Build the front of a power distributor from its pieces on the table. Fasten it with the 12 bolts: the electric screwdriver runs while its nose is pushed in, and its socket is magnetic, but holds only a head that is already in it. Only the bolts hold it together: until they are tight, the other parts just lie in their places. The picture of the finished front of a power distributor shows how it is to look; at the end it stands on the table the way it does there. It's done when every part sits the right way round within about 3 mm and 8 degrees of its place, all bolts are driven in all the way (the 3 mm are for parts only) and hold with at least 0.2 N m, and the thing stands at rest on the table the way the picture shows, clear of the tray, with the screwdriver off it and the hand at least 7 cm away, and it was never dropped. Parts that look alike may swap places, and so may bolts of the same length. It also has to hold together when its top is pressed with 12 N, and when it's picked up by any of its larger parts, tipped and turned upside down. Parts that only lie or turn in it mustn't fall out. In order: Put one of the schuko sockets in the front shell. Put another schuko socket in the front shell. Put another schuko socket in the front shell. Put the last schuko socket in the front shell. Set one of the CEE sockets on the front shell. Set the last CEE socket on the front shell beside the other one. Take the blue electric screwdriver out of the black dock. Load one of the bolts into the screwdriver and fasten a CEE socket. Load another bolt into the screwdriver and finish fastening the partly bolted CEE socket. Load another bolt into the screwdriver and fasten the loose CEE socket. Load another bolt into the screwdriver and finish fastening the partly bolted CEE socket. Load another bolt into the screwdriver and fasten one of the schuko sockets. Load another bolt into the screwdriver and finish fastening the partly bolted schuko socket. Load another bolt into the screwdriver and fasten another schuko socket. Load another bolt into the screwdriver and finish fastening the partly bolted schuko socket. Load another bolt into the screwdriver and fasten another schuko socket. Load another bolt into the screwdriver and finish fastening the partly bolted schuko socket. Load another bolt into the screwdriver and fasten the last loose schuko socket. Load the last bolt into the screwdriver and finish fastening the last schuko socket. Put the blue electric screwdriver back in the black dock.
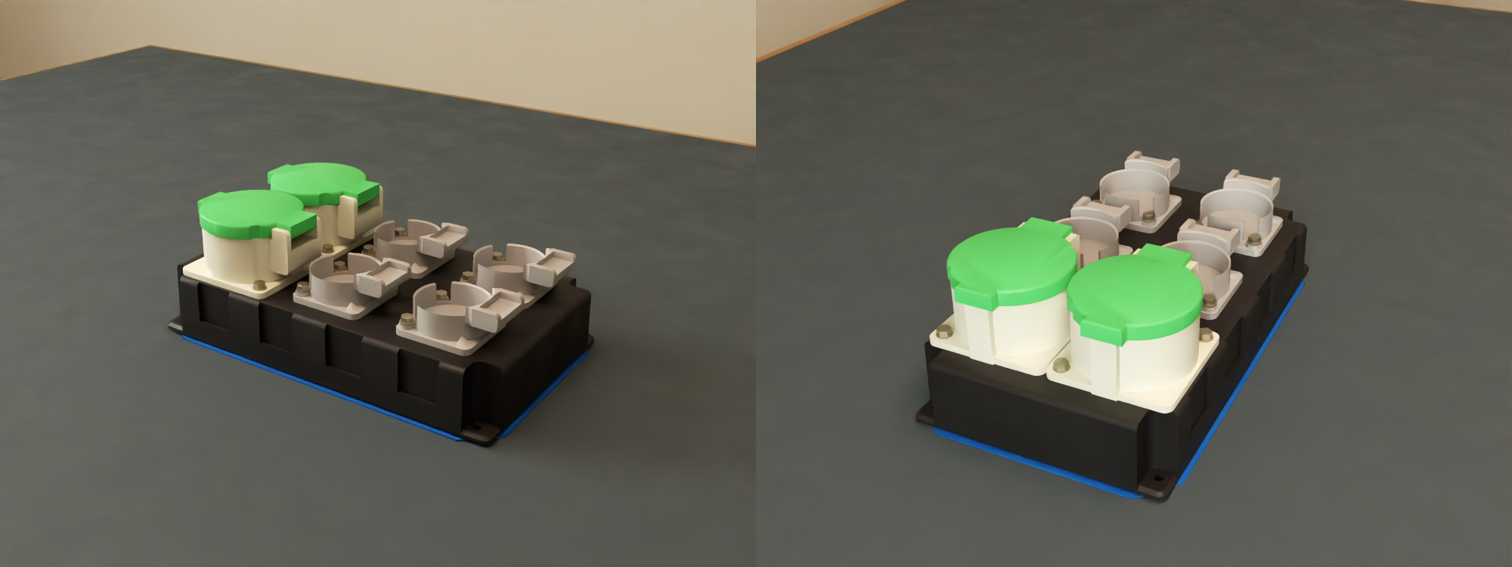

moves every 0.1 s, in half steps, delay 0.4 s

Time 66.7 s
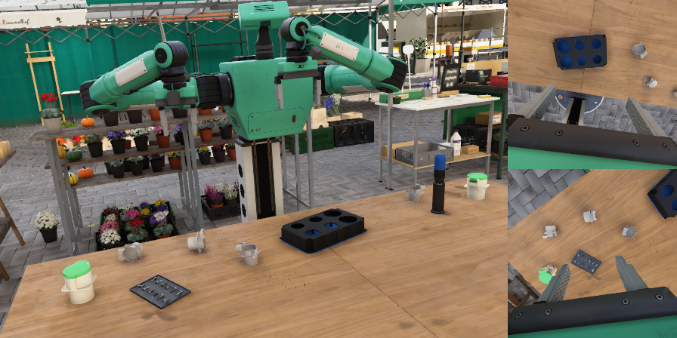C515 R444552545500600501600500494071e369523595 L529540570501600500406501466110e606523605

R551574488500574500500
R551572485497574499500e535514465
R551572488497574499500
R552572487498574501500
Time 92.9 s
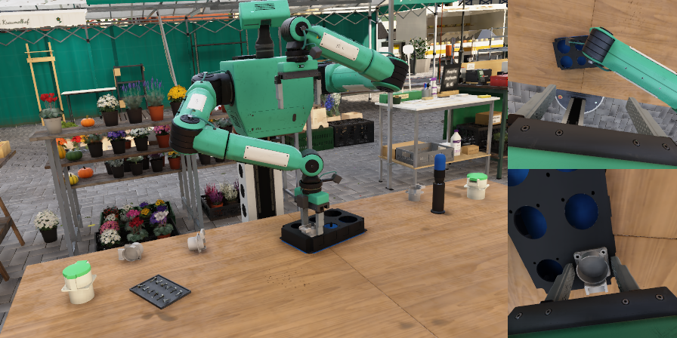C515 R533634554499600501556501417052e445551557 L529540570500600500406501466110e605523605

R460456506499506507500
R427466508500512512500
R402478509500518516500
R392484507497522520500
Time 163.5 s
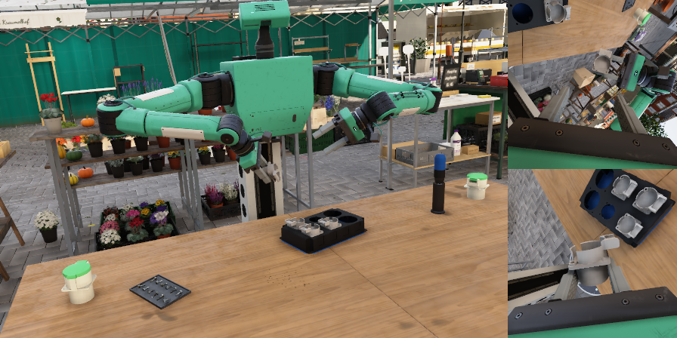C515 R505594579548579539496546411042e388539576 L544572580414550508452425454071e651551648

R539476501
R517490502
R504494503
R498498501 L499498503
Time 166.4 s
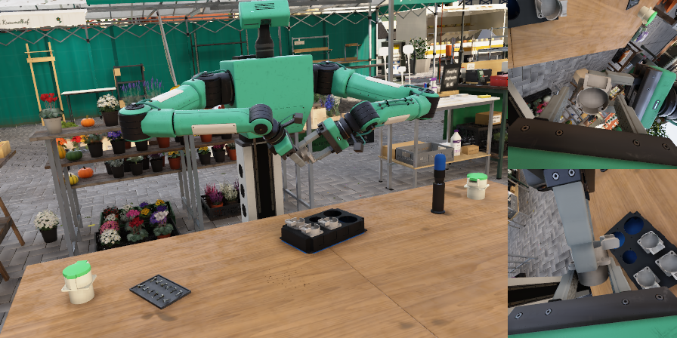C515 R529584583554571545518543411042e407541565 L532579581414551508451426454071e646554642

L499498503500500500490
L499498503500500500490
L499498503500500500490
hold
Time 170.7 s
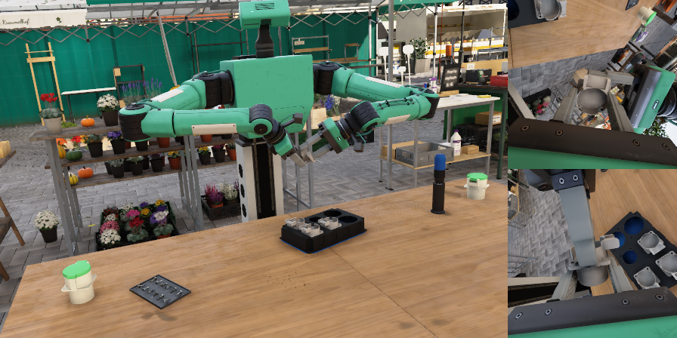C515 R529584583554571545518543412057e407542565 L532579581414551508451426454046e646554642

R484478491 L501498502
R474466482 L511492503
R470458478 L523486501499500498500e510486510
R464442472 L528498501489504492500
R457428467 L523522501477510483500
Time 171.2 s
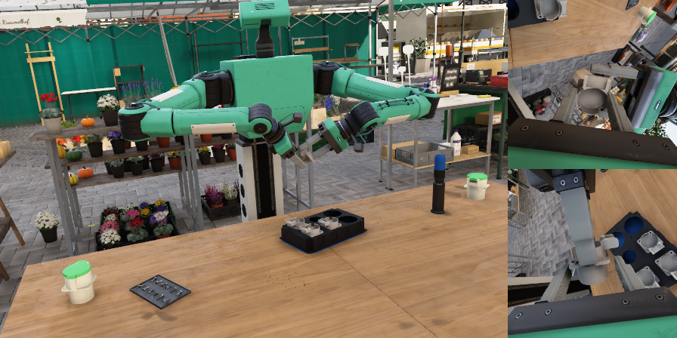C515 R528583582554571545518543412067e406541565 L532579581414551508451426454046e646554642

R452420463 L513546502464518472500
R454418462 L504554503455526463500
R463432470 L497554504452532458500e487468468
R473452481 L497552504452534455500
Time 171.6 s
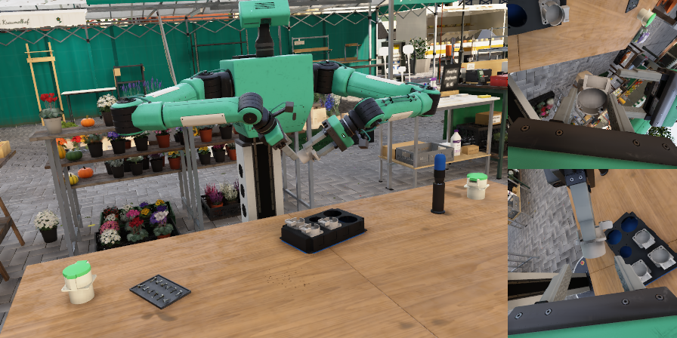C515 R521573576554571545518543412067e401537567 L536579581416554507448425459046e647552643

R486472492 L501548502454536454500
R495488498 L501546502459540454500
L502544504465542453500
L502542504468544451500e457464446
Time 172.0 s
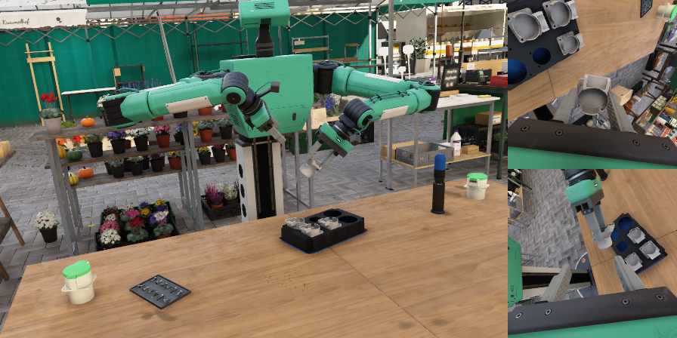C515 R512558569554571545518543412067e395532570 L537590580434575500425435494046e646548640

L502542504472546449500
L502542504476548449500
L503544505483548448500
L502546504487548448500
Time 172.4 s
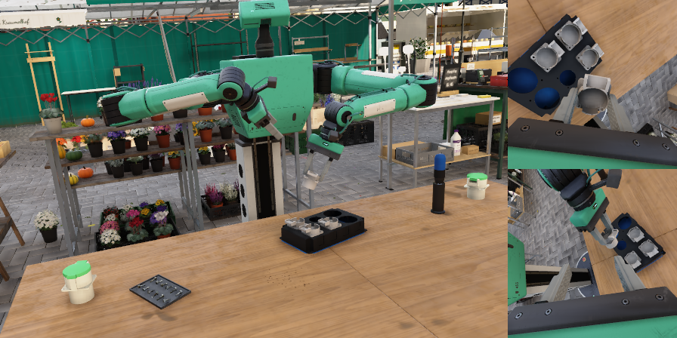C515 R511556568554571545518543412067e394531571 L538600580461592492412466533046e641542631

L502552504492544452500e423482444
L500556504495538457500
L500550504496524472500
L500542504
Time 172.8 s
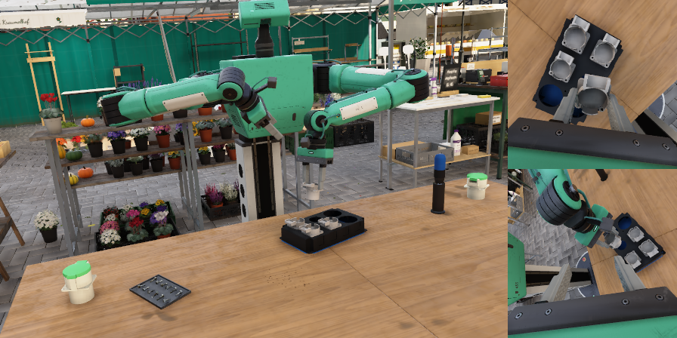C515 R511556568554571545518543412067e394531571 L538610581493599485424505565046e629535620

L505526504
hold
hold
hold
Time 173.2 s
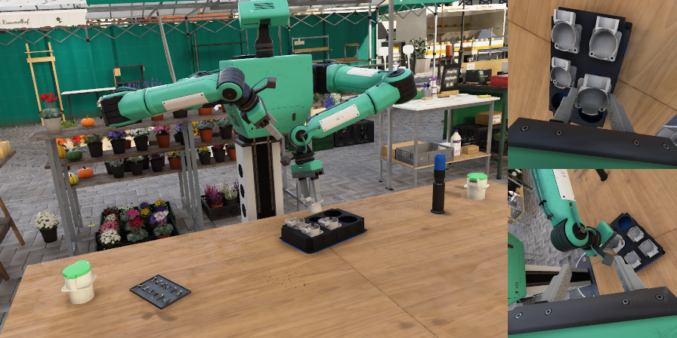C515 R511556568554571546518543412067e394531571 L537621581515597480445524580046e615533610

hold
hold
L501498502
hold
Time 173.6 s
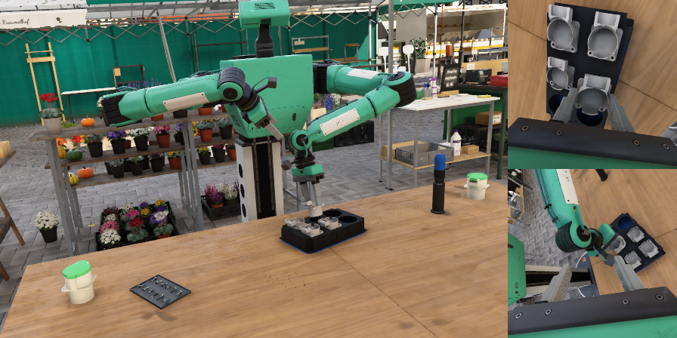C515 R511556568554571545518543412067e394531571 L538623581514597480445524580046e615536610

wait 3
L499500503
L501506502
L501510502
L501510502
L501510502
L501510502
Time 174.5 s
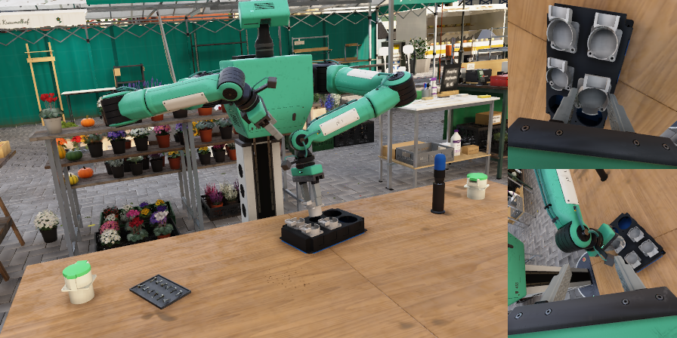C515 R511556568554571545518543412067e394531571 L538623581514597480445524580046e615536610

L500508504
L498502508
L494500510
L497500506506500506500
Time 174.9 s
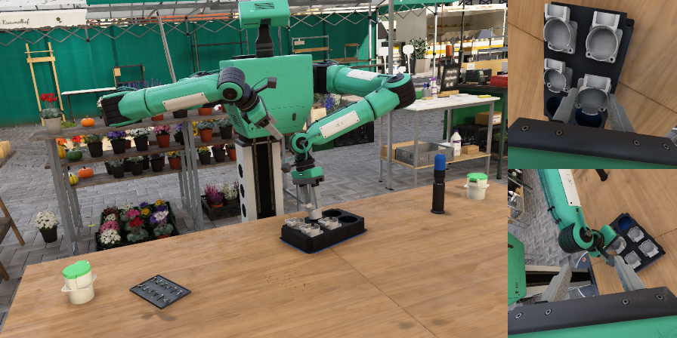C515 R511556568554571545518543412067e394531571 L538626581514597481445524580046e614538610

L499500503513500511500
L500502500518502515500
L500502500519502514500
L500502500518500515500e514508508
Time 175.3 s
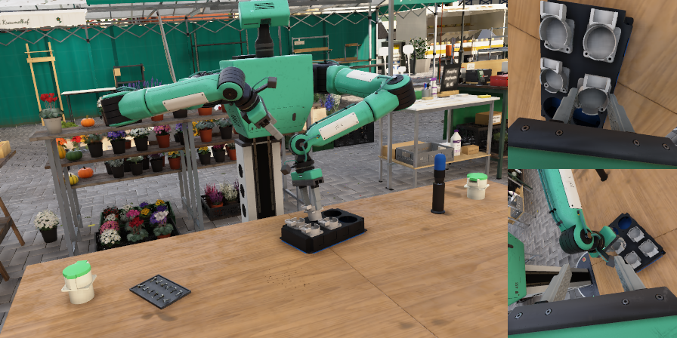C515 R511556568554571545518543412067e394531571 L538627581515597480445525580046e614538610

Re504494498 L500504500516500512500
L500504500513500511500e509512509
L500504500
L500510500
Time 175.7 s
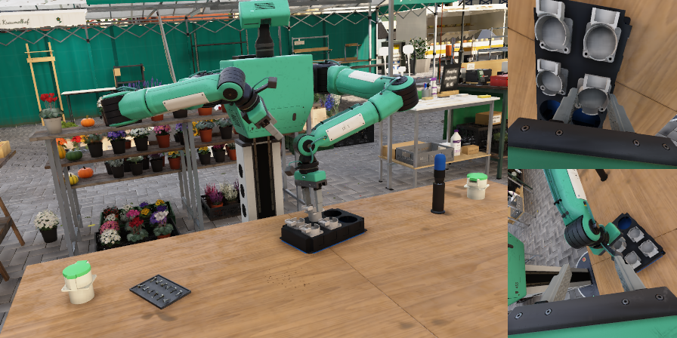C515 R511556568554571545518543412067e394531571 L538628581507599491444512582046e617540612

L500508500
L500510500
L498510501
L498510501
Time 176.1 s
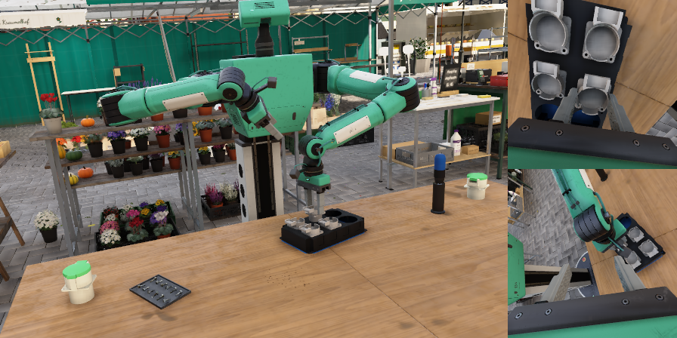C515 R511556568554571545518543412067e394531571 L539629580501600500443501582046e619541613

L498510501
L498510501
L498510501
L498510501
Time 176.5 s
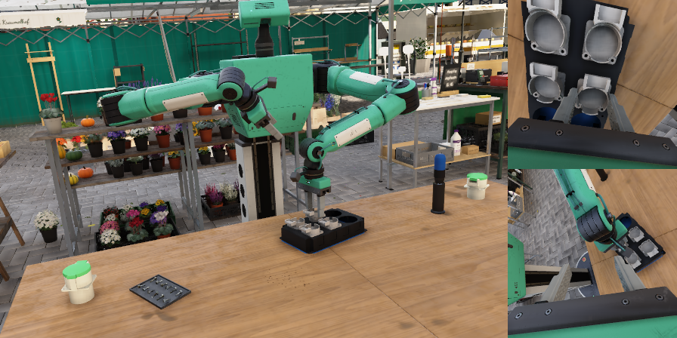C515 R511556568554571545518543412067e394530571 L539631580501600500443500582046e619543613

L498510501
L498512501
hold
L500498500
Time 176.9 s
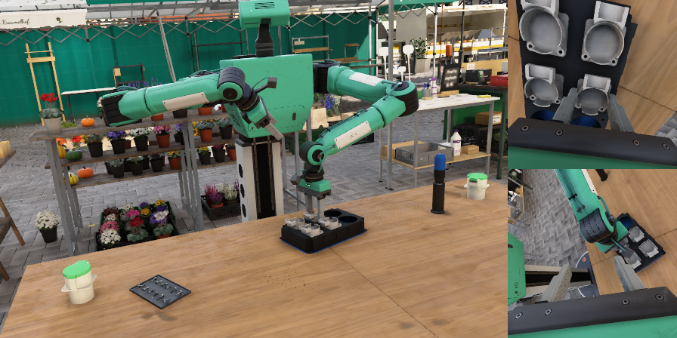C515 R511556568554571545518543412067e394530571 L539634580501600500443500582046e618544613

hold
hold
hold
hold
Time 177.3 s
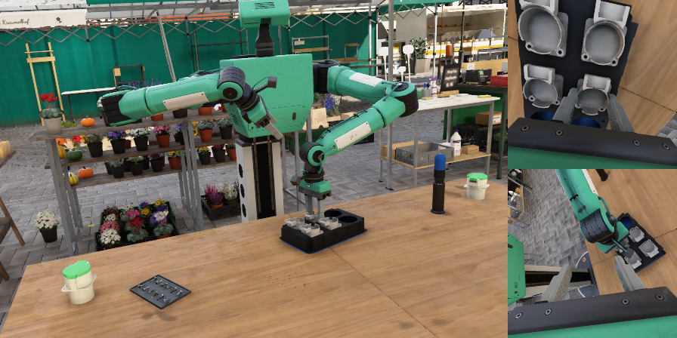C515 R511556568554571545518543412067e394530571 L539634580500600500443500582046e618545613

hold
hold
hold
hold
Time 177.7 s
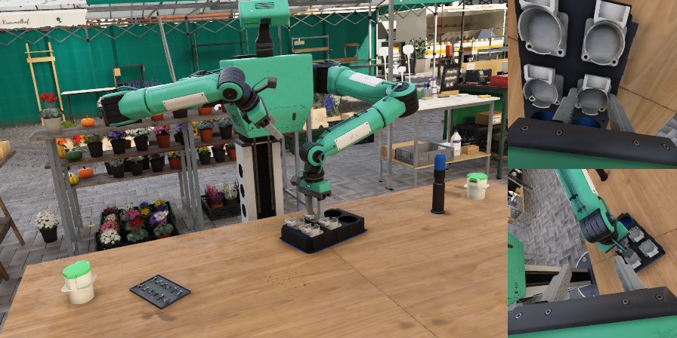C515 R511556568554571545518543412067e394531571 L539634580500600500443500582046e618545613

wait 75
L498500501500500500514
L498500501500500500507
hold
hold
L502494504
L502480504
L502464504
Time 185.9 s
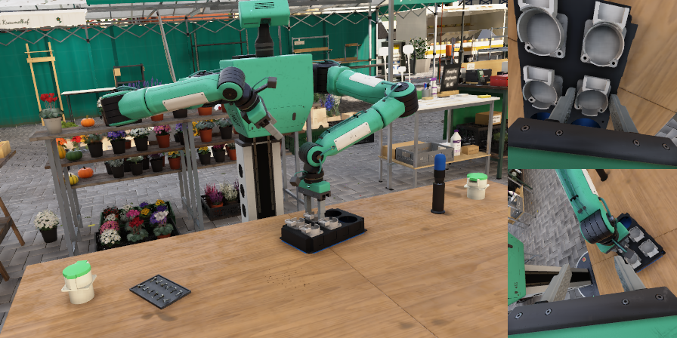C515 R511556568554571545518543412067e394530571 L538635580501600500443500582053e618545613

L505452504
L512442505500500500540
L530430513500498500500
L550422520e551448531
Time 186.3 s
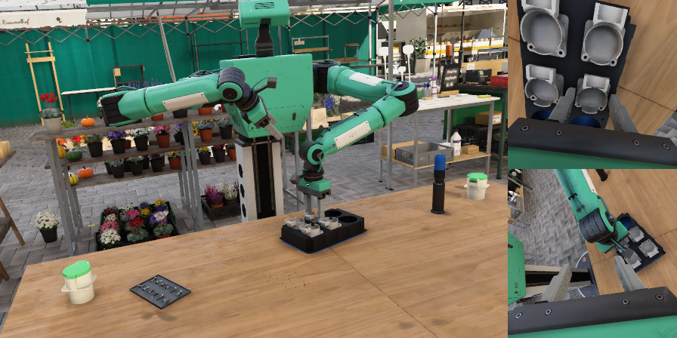C515 R511556568554571545518543412067e394530571 L538632580501600500443500582053e618544613

L566422528500498500500
L570424528500498500500
L571430529500496500500
L573430528500496500500
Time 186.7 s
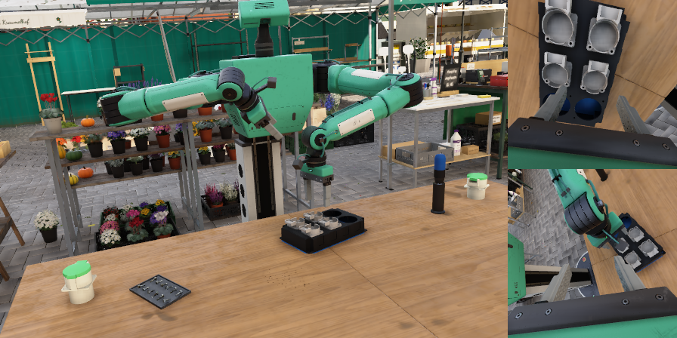C515 R511556568554571546518543412067e394530571 L542620581500600500442500582089e623538615

L578436530e561458569
L586444532502496499500
L590454535502496499500
L595460535500496500500
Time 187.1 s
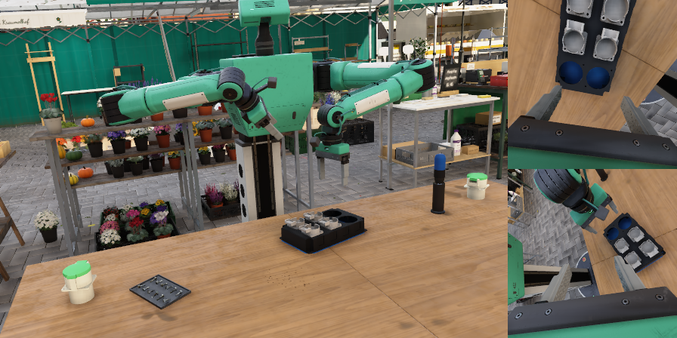C515 R511556568554571545518543412067e394530571 L557604587500600499441501581093e636527625

L598476537500496500500e554488594
L599484539502496499500
L598492537502496499500
L598498537500496500500
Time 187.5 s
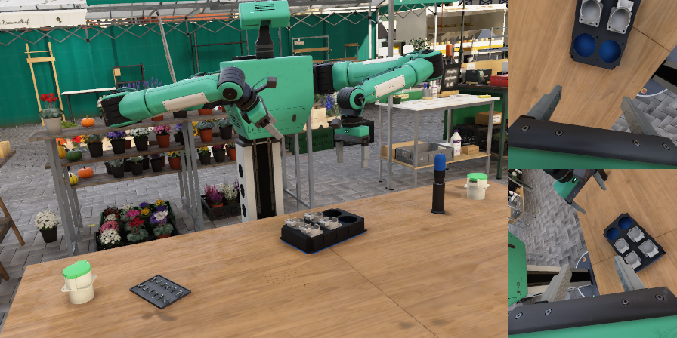C515 R511556568554571545518543412067e394531571 L575593593500600499439501579093e649520641

L600498536500496500500
L601498538499494498500e524506597
L601500538
L598500537500496500500
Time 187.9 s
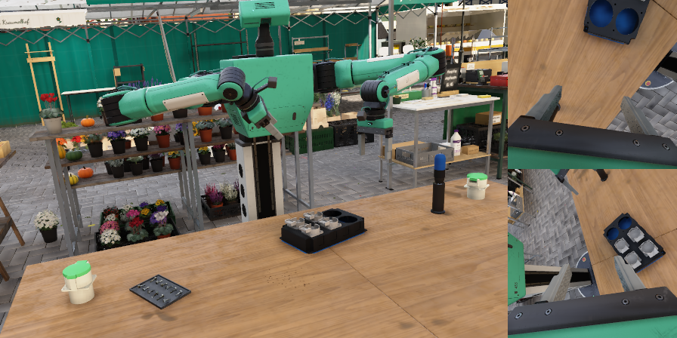C515 R511556568554571545518543412067e394530571 L595591600500600500437500577093e660519662

L598500537502496499500
L600498536502494499500
L598498537
L598498537499496498500
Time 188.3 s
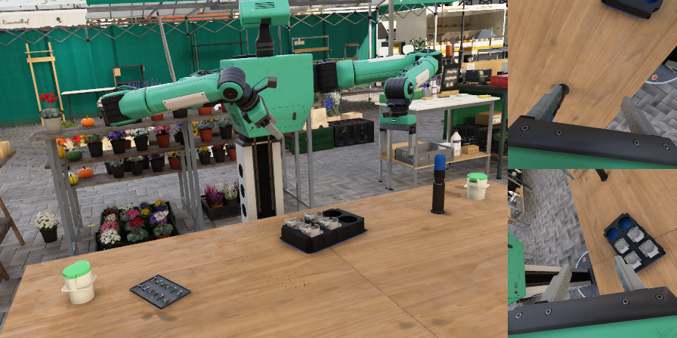C515 R511556568554571545518543412067e394530571 L616591608500600499434501575093e665521684

L596498538499496498500
L597500540499494498500
L599502539
L598506537500496500500
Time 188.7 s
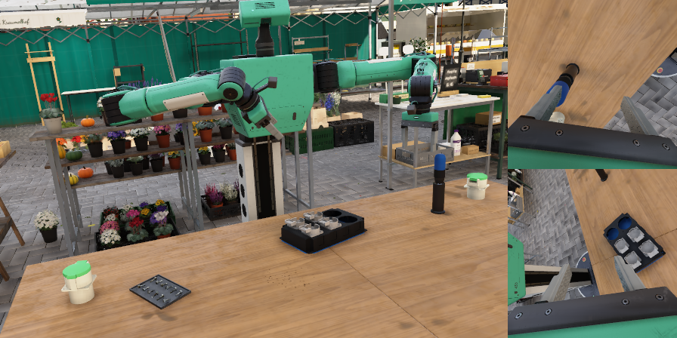C515 R511556568554571545518543412067e394530571 L637591615500600500432500573093e666524701

L596512536502496499500
L595518535501496497500
L592524534499496498500
L590530535
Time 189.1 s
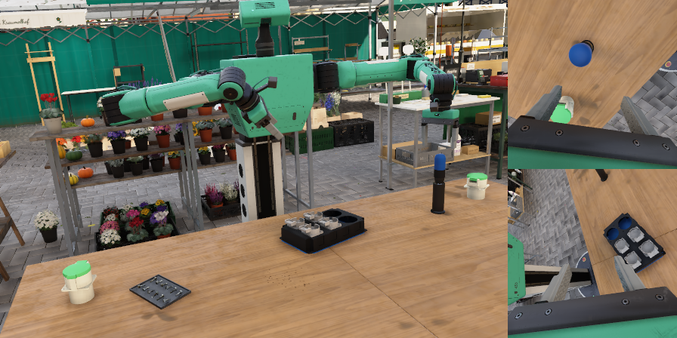C515 R511556568554571545518543412067e394530571 L658591623500600499430500571093e665527715

L590534535500496500500
L590538535
L584544531
L571548529499498498500
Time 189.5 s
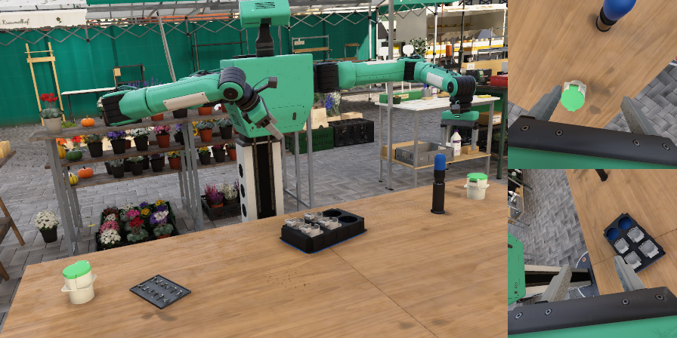C515 R511556568554571545518543412067e394530571 L678596630500600500428500569093e664528721

L542546518
L514538508
L498520501
hold
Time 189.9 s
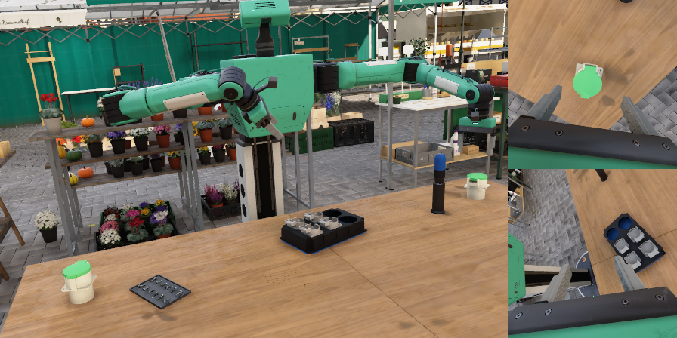C515 R512556568554571545518543412067e394530571 L696605637499600500427499568093e663529722

hold
hold
L498498501
hold
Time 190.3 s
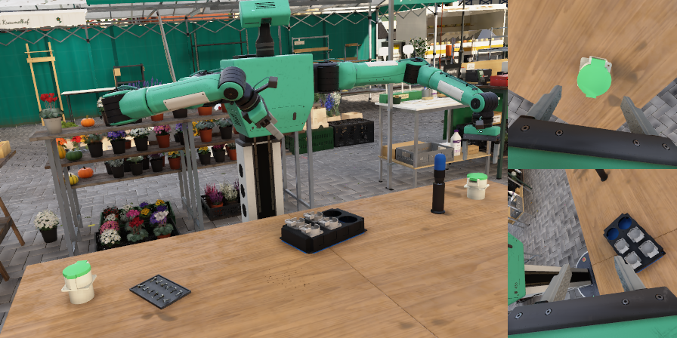C515 R512556568554571545518543412067e394530571 L700612638500600500426500567093e664530721

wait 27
L496504502
L496516500
L493534499
L492552498
L490560499
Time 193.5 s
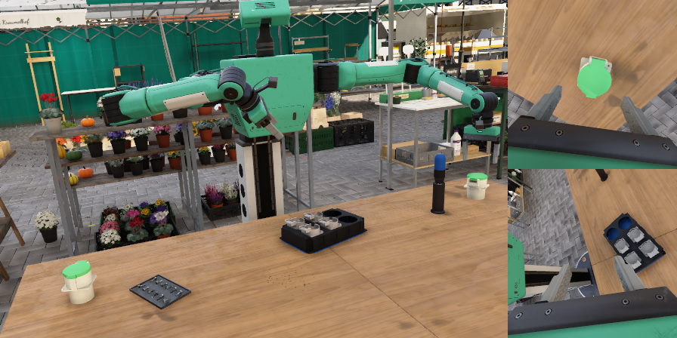C515 R512556568554571545518543412067e394530571 L700612638500600500426500567093e664530721

L493556499
L496544502499502498500
L497532504
L496518502
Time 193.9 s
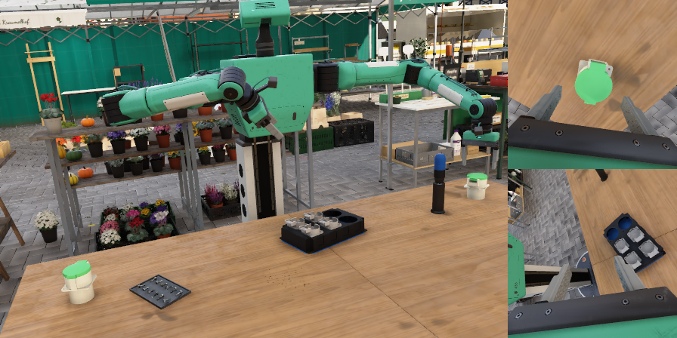C515 R512556568554571545518543412067e394530571 L699619638500600500426500567093e664531718

L498506501
L498500501
hold
hold
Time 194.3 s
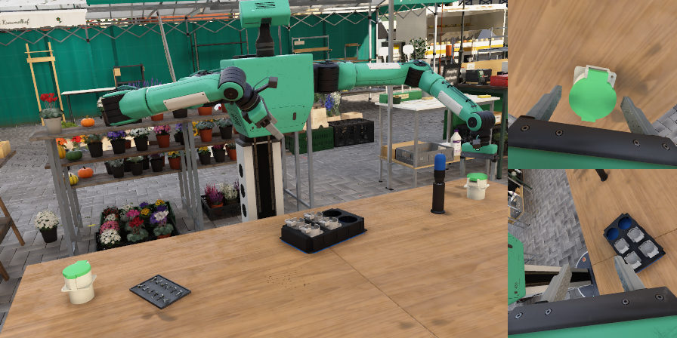C515 R512556568554571545518543412067e394530571 L699629638500600499427500568093e665532715

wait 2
L498496501500500500460
L498496501500500500460
L498496501500500500460
L498498501500500500460
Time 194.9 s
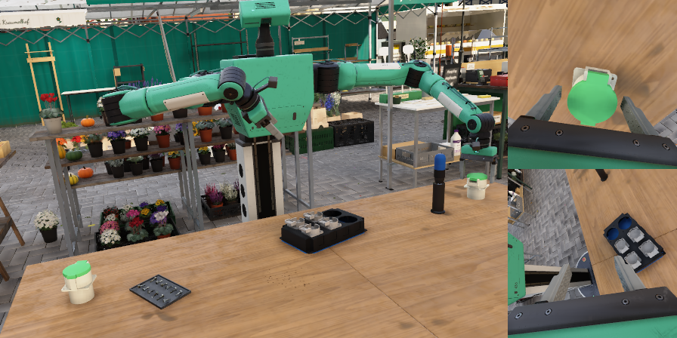C515 R512556568554571545518543412067e394530571 L699631638500600499427501568093e665533715

L498498501500500500490
L498498501500500500490
L498498501500500500490
hold
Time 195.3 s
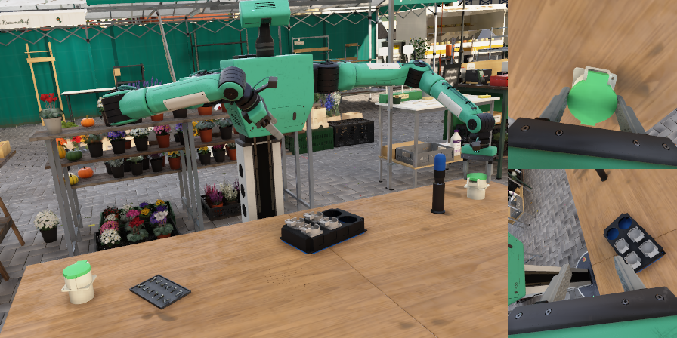C515 R512556568554571545518543412067e394530571 L699631638500600499427500568068e665533715

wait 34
L498496501
L498482501
L498466501
L496450502
L493438499
L483422494
L471410489497502499500
L459404484
L454402482499502498500
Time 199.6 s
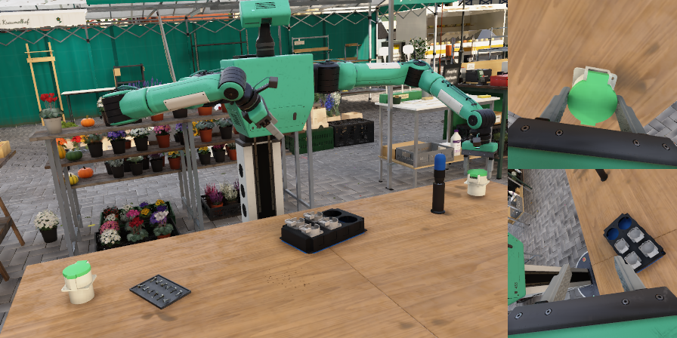C515 R512556568554571545518543412067e394530571 L699626638500600500427500568068e665532717

L452402479498502496500
L452402479496504497500
L450402480
L447402479497504499500
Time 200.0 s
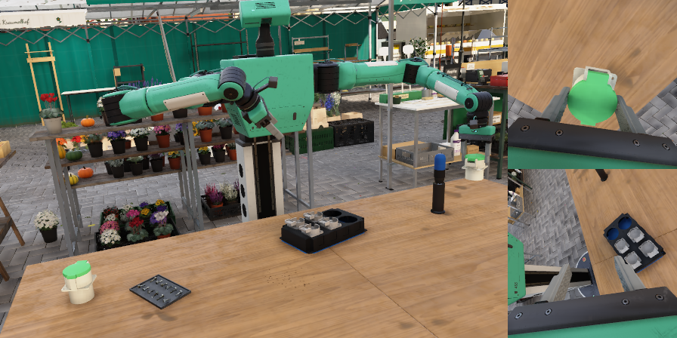C515 R512556568554571545518543412067e394530571 L694609636500600498427501569068e663530722

L444406476496504497500
L440412474496504497500
L429424471496504497500
L417436466496504497500
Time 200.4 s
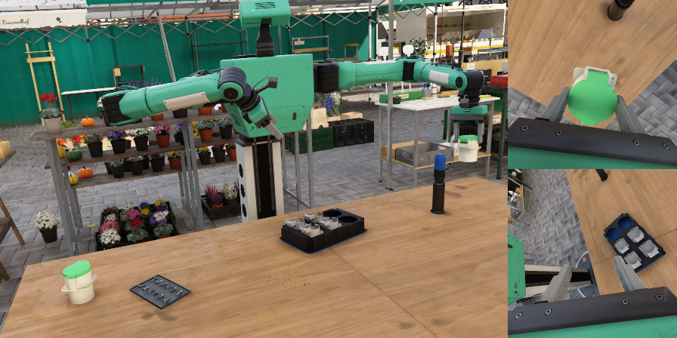C515 R512556568554571545518543412067e394530571 L684589632502600497429504570068e663528725

L408454462496504497500e509484458
L403468460496504497500
L400482459496504497500
L397494459496504497500e509488438
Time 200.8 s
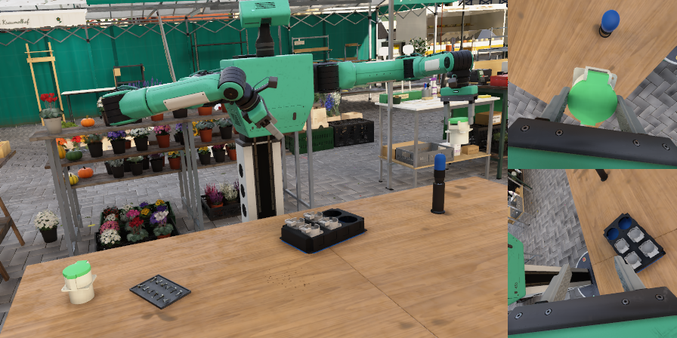C515 R512556568554571545518543412067e394530571 L672572626504600494431507572068e663527722

Re504508498 L396496457496504497500
L397498459496504497500e504482425
L400498459496504497500
L400492459496504497500
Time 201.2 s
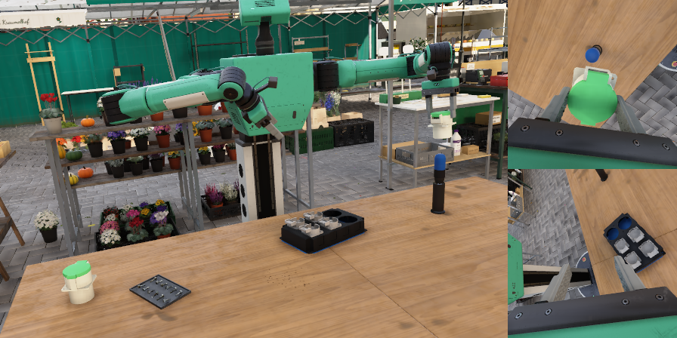C515 R512556568554571545518543412067e394530571 L653565618506599492433511573068e665525713

L398496460496504497500e493484405
L397496459496504497500
L399496458496504497500
L400498459496504497500e477482396
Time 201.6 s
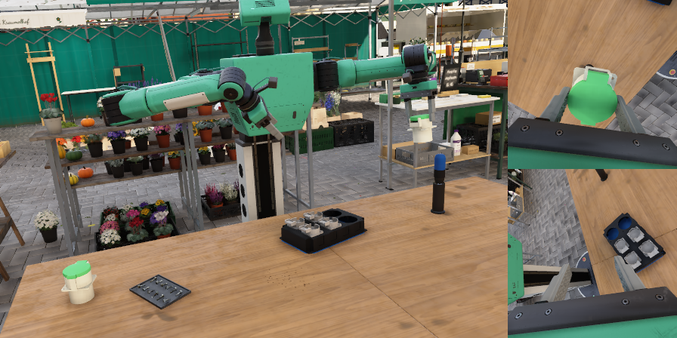C515 R512556568554571545518543412067e394530571 L632565608508599489435514575068e666521699

L404508462496504497500
L406518463496504497500
L410536465496504497500
L415550467496504497500e459512406
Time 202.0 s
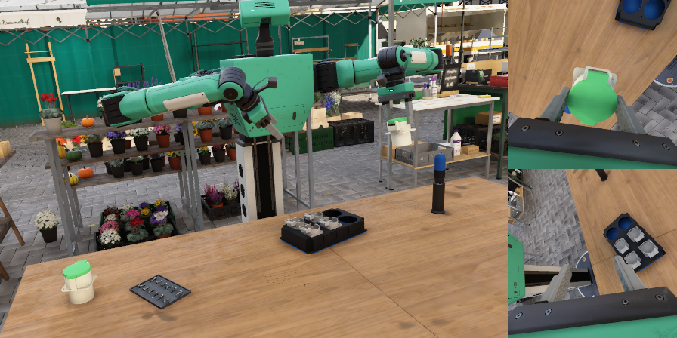C515 R511556568554571545518543412067e394531571 L611565599510599487438517576068e664518679

L424566471498504496500
L434574475498504496500
L440584478
L444586478497502499500e459544438
